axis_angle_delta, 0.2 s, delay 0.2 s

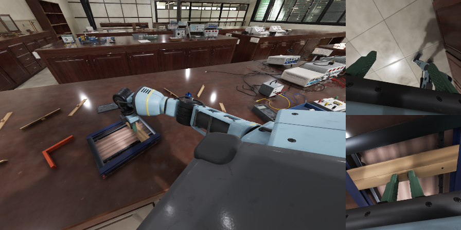R 649 -255 38, 0 1 -100, -99 12 0, 23. L 245 525 154, 0 0 -100, 34 -94 0, 110. Base. Head -49 41. Camera 180 -63 530, 50 -57 -65, -75 -66 0

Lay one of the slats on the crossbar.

right position: 0.0 0.0 0.5; gripper: 3.1
left position: 0.0 0.0 0.0
base: 0.0 0.0 0.0
